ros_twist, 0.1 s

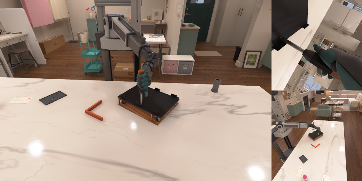R 765 227 202, 54 -80 -27, 82 57 -5, 0, tips 65 96 79, 21 40 86, 5 32 79, -11 31 74, -28 38 72. Base. Camera 1412 296 573, -85 -8 -52, -9 100 -1

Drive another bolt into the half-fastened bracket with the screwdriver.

twist: {linear: {x: 0.017, y: 0.003, z: 0.009}, angular: {x: 0.00, y: 0.00, z: 0.00}}
gripper: {position: 0.000}
thumb: {thumb_x: 0.000, thumb_y: 0.000, thumb_z: 0.000}
index: {index_x: 0.000, index_y: 0.000, index_z: 0.000}
middle: {middle_x: 0.000, middle_y: 0.000, middle_z: 0.000}
ring: {ring_x: 0.000, ring_y: 0.000, ring_z: 0.000}
little: {little_x: 0.000, little_y: 0.000, little_z: 0.000}
cmd_vel: {linear: {x: 0.000, y: 0.000}, angular: {z: 0.00}}
